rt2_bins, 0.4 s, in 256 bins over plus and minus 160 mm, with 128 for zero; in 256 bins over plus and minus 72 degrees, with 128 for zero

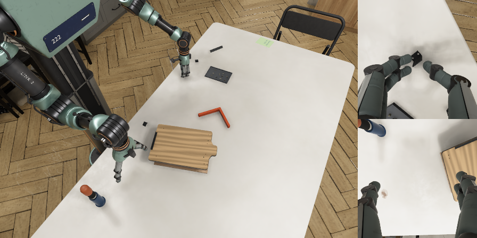R 464 -219 283, 0 0 -100, 0 100 0, 126, tips 0 -75 146, 12 74 147, -12 74 147. L 262 484 24, 0 -9 -100, -78 63 -6, 19, tips 0 19 146, 12 -17 146, -12 -17 146. Base. Camera 835 -404 1088, -33 45 -83, 85 52 -5

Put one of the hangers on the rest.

0 128 128 128 128 128 128 0 128 128 128 128 128 128 128 128 128 127 128 127 128 127 128 238 128 124 128 128 133 128 128 133 128 128 128 128
